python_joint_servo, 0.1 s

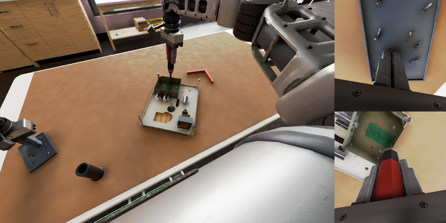R joints 96 30 -103 50 -79 87 -76, 588 -278 940, -3 0 -100, 100 9 -3, 32. L joints 67 53 -83 69 -99 74 -153, 499 393 775, 0 0 -100, -20 98 0, 2. Torso joints 387. Base. Head -25 54. Camera 105 -31 1250, 53 -25 -81, -42 -91 0
right.servo_j([1.681, 0.524, -1.798, 0.880, -1.380, 1.524, -1.321])
right.gripper.move(0.032)
left.servo_j([1.164, 0.931, -1.452, 1.202, -1.726, 1.292, -2.663])
left.gripper.move(0.002)
torso.move(0.387)
base.move(0.000, 0.000, 0.000)
head.move(-0.437, 0.944)

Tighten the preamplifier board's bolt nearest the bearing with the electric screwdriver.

right.servo_j([1.676, 0.525, -1.798, 0.880, -1.381, 1.514, -1.321])
right.gripper.move(0.000)
left.servo_j([1.162, 0.926, -1.453, 1.195, -1.726, 1.290, -2.666])
left.gripper.move(0.000)
head.move(-0.435, 0.944)
